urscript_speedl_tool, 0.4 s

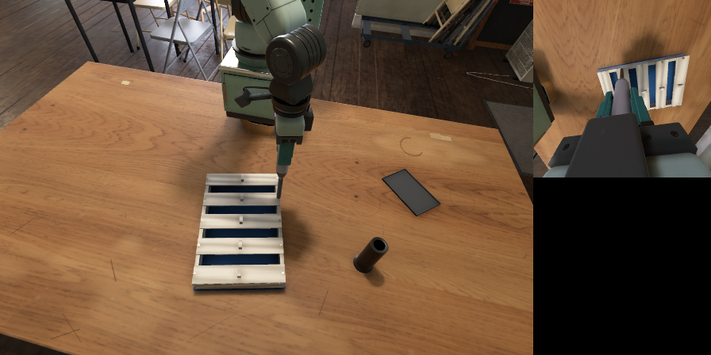R 54 433 407, 0 100 -1, 3 -1 -100, 30. Camera 651, 3 79 62, 100 -4 0

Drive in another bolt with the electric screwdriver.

speedl(in_tool([0.002, 0.008, 0.002, 0.00, 0.00, 0.00]), a=5)
rq_move(255)
